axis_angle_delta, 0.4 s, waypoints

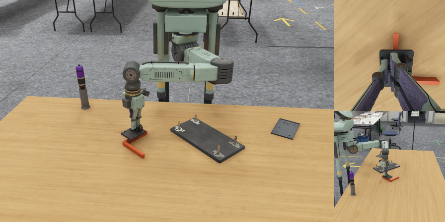R 621 -196 71, 0 -2 -100, 62 79 -1, 2. Base. Camera 1743 63 788, -86 -9 -50, -10 100 -1

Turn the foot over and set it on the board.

position: 0.5 9.8 0.3; rotation: 0.03 -0.01 -1.00 26.1; gripper: 0.0
